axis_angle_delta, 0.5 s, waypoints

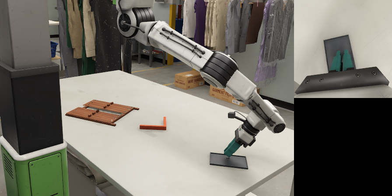R 599 -285 34, -32 42 -85, 80 60 0, 10. Base. Camera -409 -952 644, 61 72 -32, 77 -64 3

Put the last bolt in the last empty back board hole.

position: -0.2 0.2 -0.8; rotation: 0.81 0.59 -0.01 3.4
base: 0.0 0.0 0.0
